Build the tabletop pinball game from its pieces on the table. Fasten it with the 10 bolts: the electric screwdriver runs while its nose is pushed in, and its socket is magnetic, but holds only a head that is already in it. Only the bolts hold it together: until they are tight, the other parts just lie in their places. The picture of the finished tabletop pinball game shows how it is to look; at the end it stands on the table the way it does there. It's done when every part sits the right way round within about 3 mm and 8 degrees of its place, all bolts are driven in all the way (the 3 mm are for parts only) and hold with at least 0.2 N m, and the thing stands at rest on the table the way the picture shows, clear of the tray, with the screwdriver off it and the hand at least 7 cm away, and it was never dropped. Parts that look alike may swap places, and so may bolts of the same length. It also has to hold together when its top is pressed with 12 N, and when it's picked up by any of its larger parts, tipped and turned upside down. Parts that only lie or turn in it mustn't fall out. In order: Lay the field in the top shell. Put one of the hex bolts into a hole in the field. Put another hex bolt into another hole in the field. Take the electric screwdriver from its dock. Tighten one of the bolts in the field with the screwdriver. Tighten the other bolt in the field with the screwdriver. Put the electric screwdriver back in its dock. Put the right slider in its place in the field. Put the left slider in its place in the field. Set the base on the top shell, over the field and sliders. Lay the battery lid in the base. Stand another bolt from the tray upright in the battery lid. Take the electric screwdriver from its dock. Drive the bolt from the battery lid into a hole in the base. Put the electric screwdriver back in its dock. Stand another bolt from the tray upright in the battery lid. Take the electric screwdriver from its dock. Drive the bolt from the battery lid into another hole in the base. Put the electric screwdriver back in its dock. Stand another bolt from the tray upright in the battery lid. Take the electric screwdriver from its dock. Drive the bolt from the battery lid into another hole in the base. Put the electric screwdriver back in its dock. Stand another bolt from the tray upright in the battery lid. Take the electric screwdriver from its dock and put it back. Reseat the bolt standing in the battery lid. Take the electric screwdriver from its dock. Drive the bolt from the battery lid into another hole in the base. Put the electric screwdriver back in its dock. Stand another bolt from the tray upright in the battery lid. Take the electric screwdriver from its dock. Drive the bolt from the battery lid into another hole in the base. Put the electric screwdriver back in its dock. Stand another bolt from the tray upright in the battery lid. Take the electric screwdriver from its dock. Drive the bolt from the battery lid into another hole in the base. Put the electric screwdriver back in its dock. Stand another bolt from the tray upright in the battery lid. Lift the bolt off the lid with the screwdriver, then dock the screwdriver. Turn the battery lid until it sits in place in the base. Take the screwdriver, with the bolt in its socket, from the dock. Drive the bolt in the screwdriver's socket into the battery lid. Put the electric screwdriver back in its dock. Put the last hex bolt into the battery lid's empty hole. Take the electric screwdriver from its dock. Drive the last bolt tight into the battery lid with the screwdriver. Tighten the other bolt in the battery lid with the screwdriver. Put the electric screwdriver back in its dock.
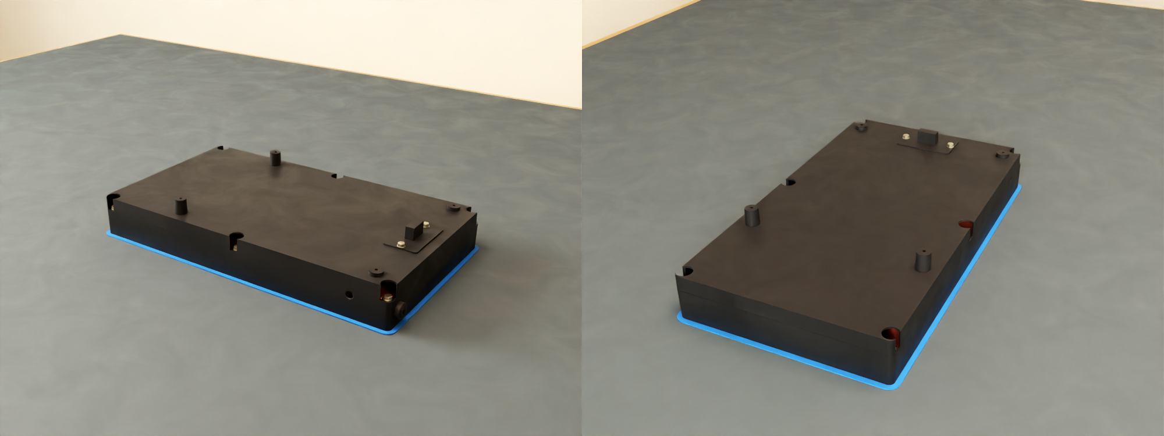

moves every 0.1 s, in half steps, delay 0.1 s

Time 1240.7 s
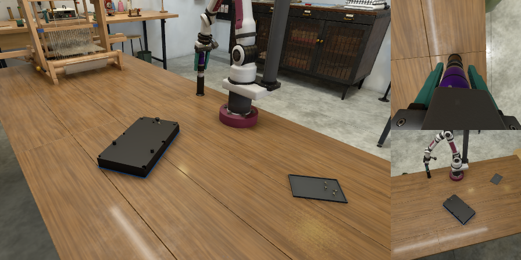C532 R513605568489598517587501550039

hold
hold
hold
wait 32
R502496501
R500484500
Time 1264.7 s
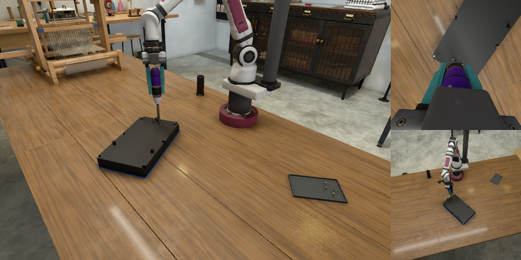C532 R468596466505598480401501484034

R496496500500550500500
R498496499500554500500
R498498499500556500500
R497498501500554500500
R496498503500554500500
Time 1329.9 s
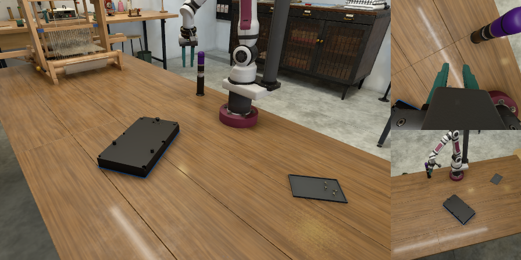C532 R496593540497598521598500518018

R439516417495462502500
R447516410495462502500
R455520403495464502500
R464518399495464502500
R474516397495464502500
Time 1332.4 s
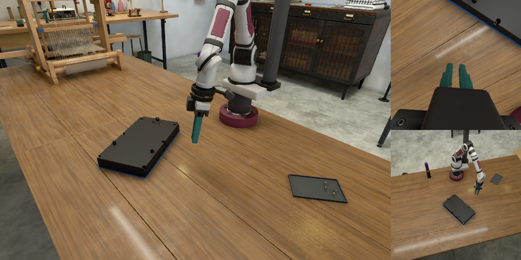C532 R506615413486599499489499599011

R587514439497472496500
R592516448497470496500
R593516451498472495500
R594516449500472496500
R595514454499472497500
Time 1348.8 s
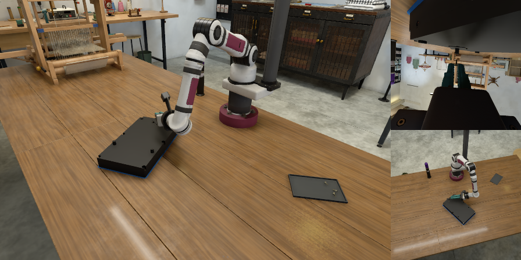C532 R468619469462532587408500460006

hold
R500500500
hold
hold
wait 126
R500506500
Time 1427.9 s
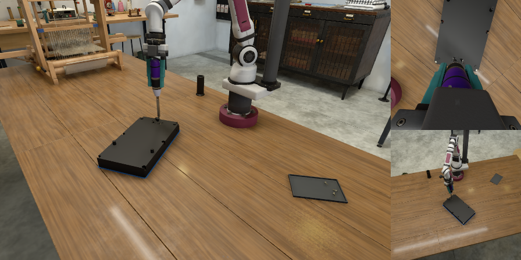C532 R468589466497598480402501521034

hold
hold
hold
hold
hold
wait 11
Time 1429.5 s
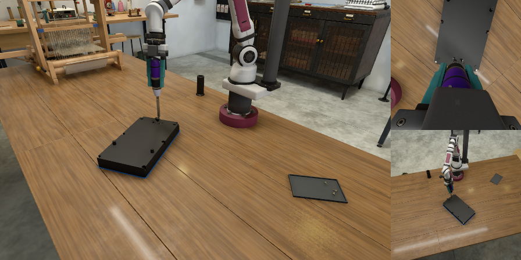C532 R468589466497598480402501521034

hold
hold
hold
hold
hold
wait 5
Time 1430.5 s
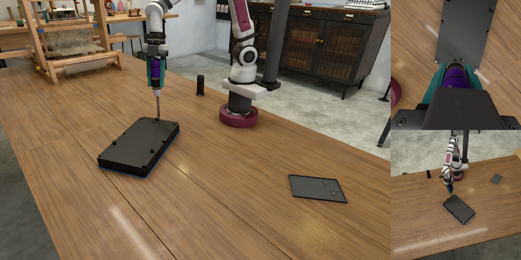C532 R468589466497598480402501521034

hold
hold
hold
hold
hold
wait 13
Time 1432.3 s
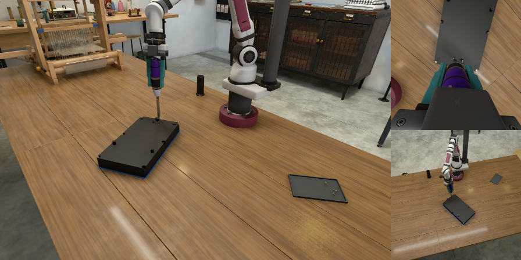C532 R468589466497598480402501521034

hold
hold
hold
hold
hold
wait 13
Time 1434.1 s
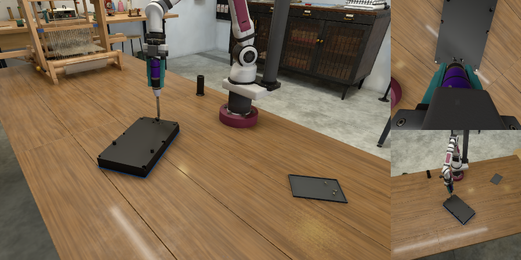C532 R468589466497598480402501521034

hold
hold
hold
hold
hold
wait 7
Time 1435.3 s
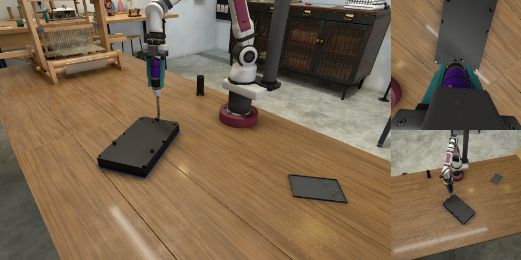C532 R468589466497598480402501521034

hold
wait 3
R496498495500504500500
R482498486499514502500
R465496475500528504500
R447494464501544507500
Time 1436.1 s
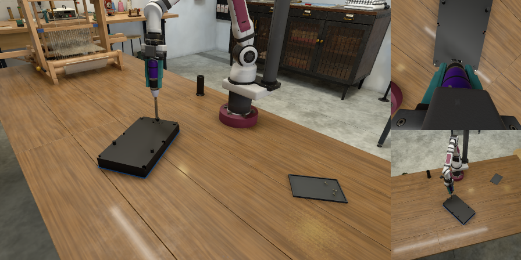C532 R465589464495598480404501528034

R430492453500554509500
R418494445497562510500
R415496443496564512500
R420498441498562513500
R438502450497550510500
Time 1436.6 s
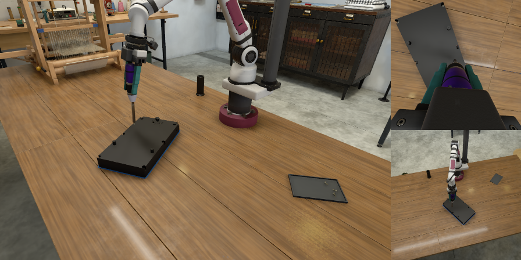C532 R445589451479597488432494573034

R465516471496528507500
R488520489498510504500
hold
hold
hold
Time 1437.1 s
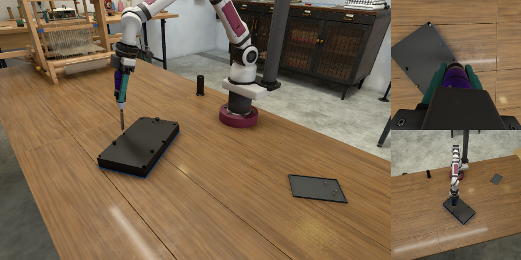C532 R439592446473596491447493584034

hold
hold
hold
hold
hold
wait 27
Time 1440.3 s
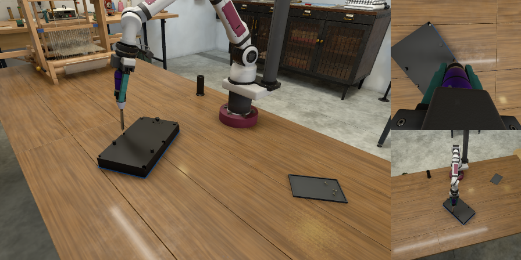C532 R439592446473596491447493584034

hold
hold
hold
hold
hold
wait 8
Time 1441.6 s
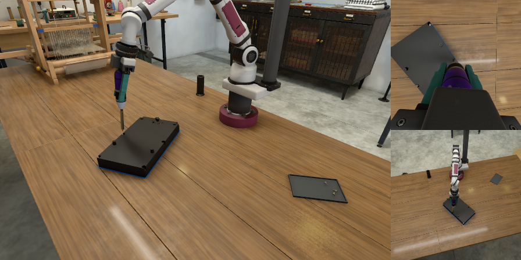C532 R439592446473596491447493584034

hold
hold
hold
hold
hold
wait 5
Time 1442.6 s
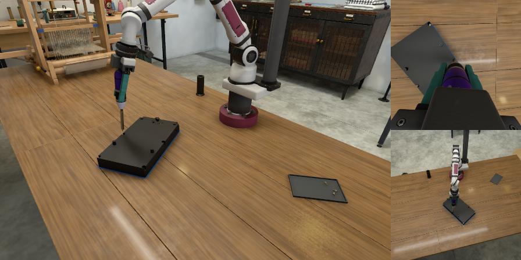C532 R439592446473596491447493584034

hold
hold
hold
hold
hold
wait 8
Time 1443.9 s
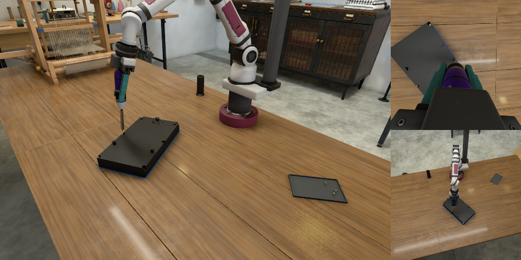C532 R439592446473596491447493584034

hold
hold
hold
hold
hold
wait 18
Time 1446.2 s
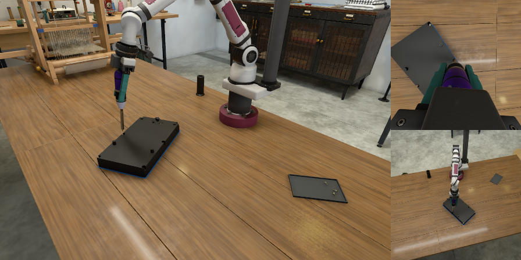C532 R439592446473596491447493584034

hold
hold
hold
hold
hold
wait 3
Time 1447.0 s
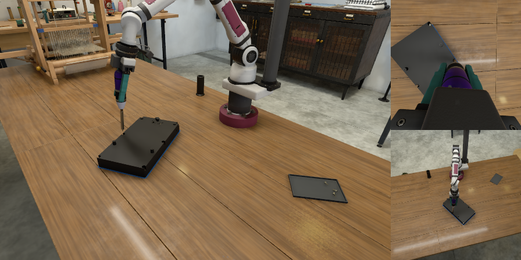C532 R439592446473596491447493584034

hold
hold
hold
hold
hold
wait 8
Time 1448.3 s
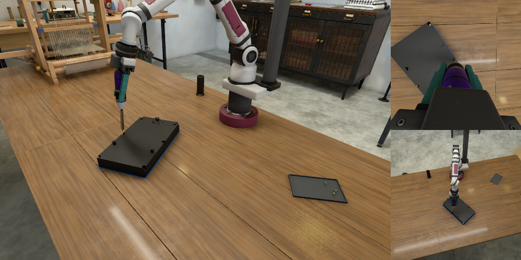C532 R439592446473596491447493584034

R500506500
R498516499
R497520501
R495518502
R497512501
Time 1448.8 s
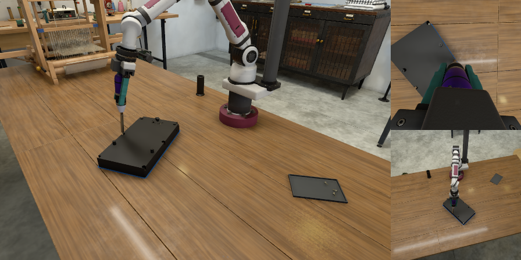C532 R438596446473596491447493584034

R500506500
R503504499
hold
R505500498
R505502498
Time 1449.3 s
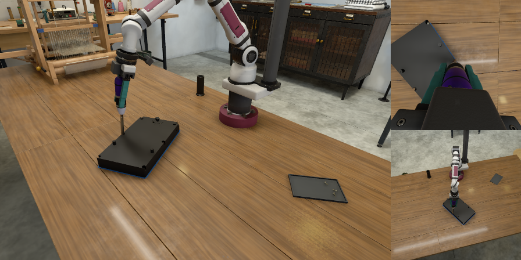C532 R438597446473596492447492584034

R505502498
R505498498
R502498501499500497500
R495498502497500492500
R491500504497500489500
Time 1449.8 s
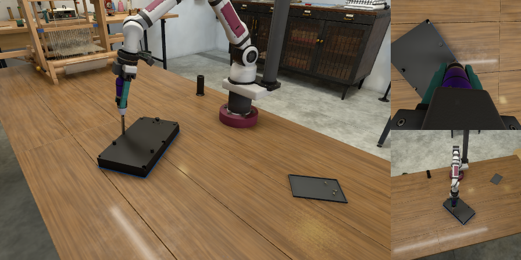C532 R439598446473596491447493584034

R491502504497502489500
R491502504497500489500
R492502503497500489500
R495502502497500492500
hold
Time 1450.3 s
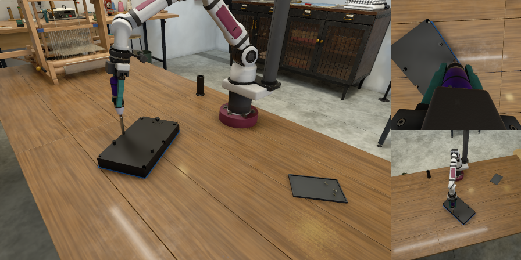C532 R436598447482598489447500585034

hold
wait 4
R500502500
R497506501
R497508501
R497506501
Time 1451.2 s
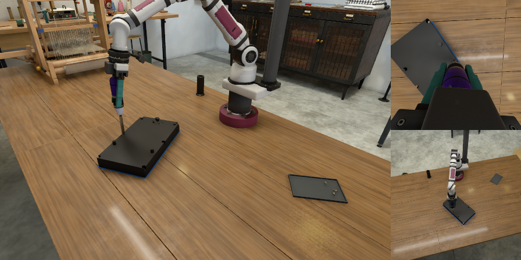C532 R436598447484598488446501584034

R498502499
R500500500
R500504500
R502504501
R501504503
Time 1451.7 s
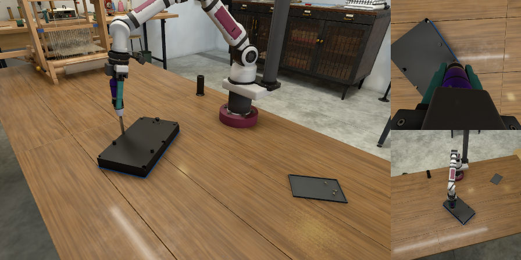C532 R436600447484598488447501584034

R499506502
hold
R497506501
R497506501
R498506499
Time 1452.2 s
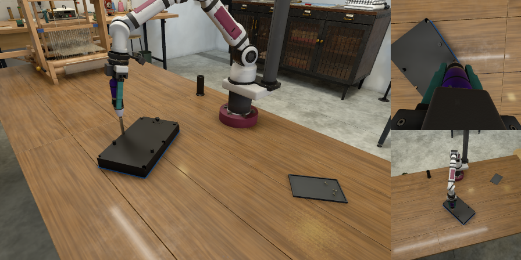C532 R435600447484598488447502585034

R501508498
hold
hold
R502506501
R501508503
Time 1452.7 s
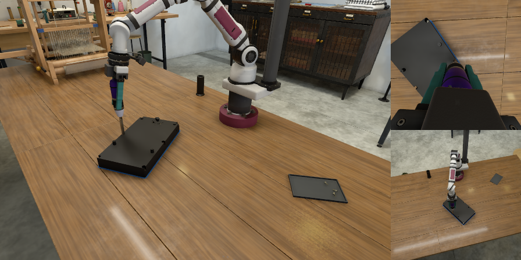C532 R435600447484598488446501584034

hold
R499508502
R497508501
hold
R498508499
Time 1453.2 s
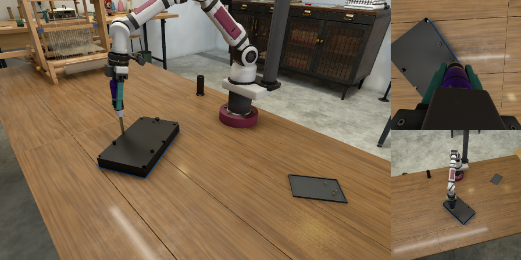C532 R435601447484598488447502584034

hold
R500508500
hold
hold
hold
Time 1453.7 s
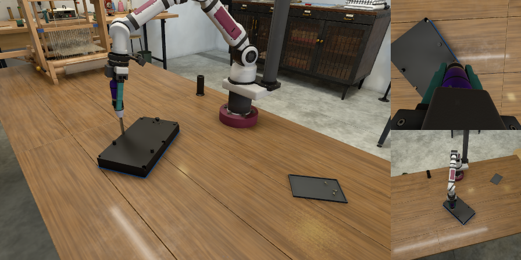C532 R435601447484598488447502584034

R500508500
hold
hold
hold
hold
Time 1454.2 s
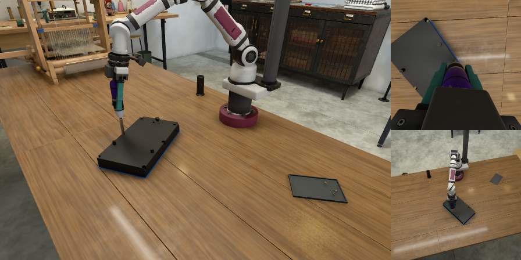C532 R435601447484598488447501584034

hold
hold
R500508500
hold
hold
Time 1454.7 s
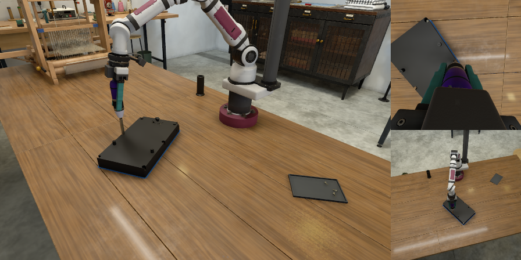C532 R435601447484598488447501584034

hold
hold
hold
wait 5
R497508501499502497500
R494506504498500495500
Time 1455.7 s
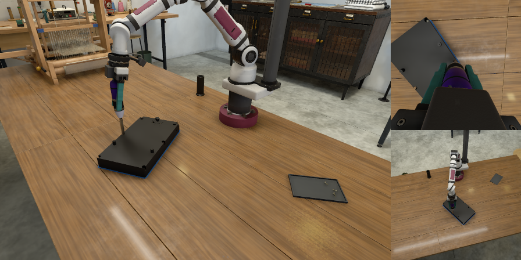C532 R435601447484598488446501584034

R495506502498500495500
hold
R500492500
R500472500
R500474500
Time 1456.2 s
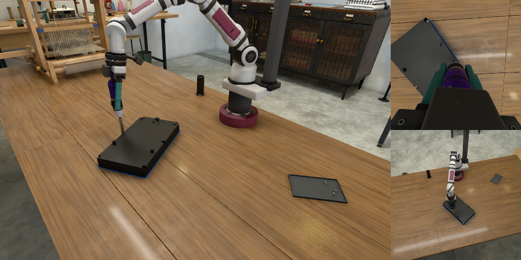C532 R434600448487598487447504585034

R500484500
hold
hold
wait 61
R502492501499500502500
R505480503502502505500
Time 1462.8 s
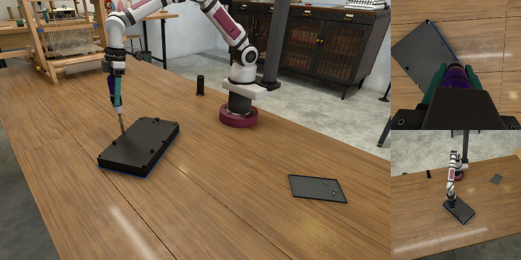C532 R435597448487598487447504585034

R509472518504506506500
R510472555501514503500
R511474584500522500500
R512478599501528498500
R514482604503530499500
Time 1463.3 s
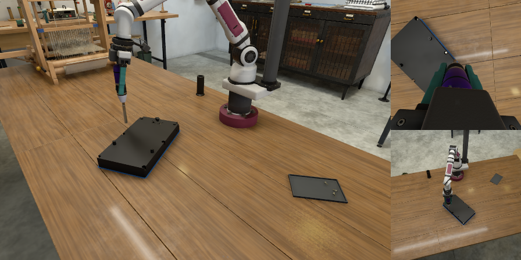C532 R437590461482598490458502591034

R520484602503528499500
R524484598501528498500
R525484596501530498500
R528484595503530499500
R532482595503530499500
